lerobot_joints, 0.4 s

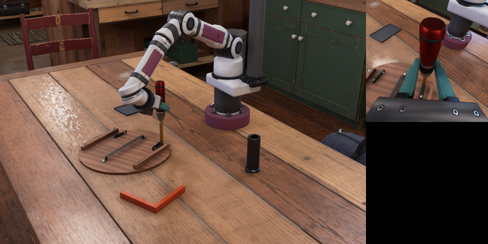R joints -22 58 72 -68 137 -65, 309 58 904, -66 -54 -52, -63 77 -1, 30. Camera 964 1347 1509, -45 -79 -41, -86 50 -2
{"j1.pos": -22.2, "j2.pos": 57.7, "j3.pos": 71.5, "j4.pos": -67.6, "j5.pos": 137.1, "j6.pos": -65.1, "grip.pos": 38}

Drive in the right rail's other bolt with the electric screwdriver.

{"j1.pos": -22.1, "j2.pos": 57.8, "j3.pos": 71.9, "j4.pos": -66.3, "j5.pos": 135.5, "j6.pos": -64.1, "grip.pos": 0}
